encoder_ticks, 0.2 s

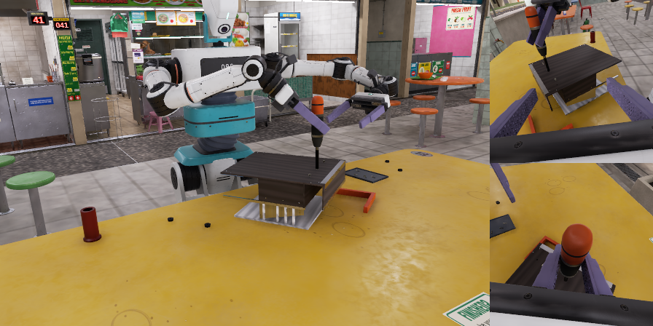R joints 77 13 -63 72 -102 62 -11, 630 88 265, 35 66 -67, 88 -47 0, 34. L joints 73 76 -83 83 -22 69 -92, 485 286 239, 20 -91 -36, -98 -21 0, 128. Torso joints 343. Base. Camera 1543 -577 500, -87 40 -29, 42 91 -4
2927,2199,1337,2866,886,2748,1927,34,2881,2915,1105,2995,1800,2833,996,128,343,0,0,2048

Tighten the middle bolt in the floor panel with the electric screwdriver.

2920,2197,1333,2859,885,2746,1923,0,2882,2913,1105,2992,1800,2835,996,128,342,0,0,2048
